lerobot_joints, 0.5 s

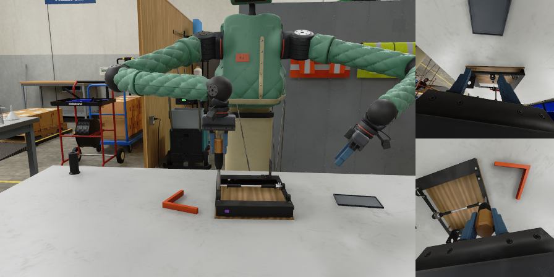R joints 70 38 -83 103 -105 89 -116, 750 -116 191, -2 0 -100, 0 -100 0, 30. L joints 66 62 -85 102 110 -63 103, 701 300 154, -14 -55 -82, 96 -26 1, 60. Torso joints 786. Camera 1870 -38 475, -97 -10 -21, -10 99 0
{"right_j1.pos": 70.2, "right_j2.pos": 38.4, "right_j3.pos": -82.7, "right_j4.pos": 103.0, "right_j5.pos": -105.3, "right_j6.pos": 88.9, "right_j7.pos": -116.2, "right_grip.pos": 28, "left_j1.pos": 65.9, "left_j2.pos": 61.9, "left_j3.pos": -85.2, "left_j4.pos": 101.5, "left_j5.pos": 110.0, "left_j6.pos": -63.4, "left_j7.pos": 103.4, "left_grip.pos": 54, "t1.pos": 786.4}

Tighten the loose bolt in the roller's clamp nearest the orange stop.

{"right_j1.pos": 70.0, "right_j2.pos": 38.4, "right_j3.pos": -82.8, "right_j4.pos": 103.1, "right_j5.pos": -105.8, "right_j6.pos": 88.7, "right_j7.pos": -116.0, "right_grip.pos": 19, "left_j1.pos": 65.9, "left_j2.pos": 61.9, "left_j3.pos": -85.2, "left_j4.pos": 101.5, "left_j5.pos": 110.0, "left_j6.pos": -63.4, "left_j7.pos": 103.4, "left_grip.pos": 54, "t1.pos": 786.2}
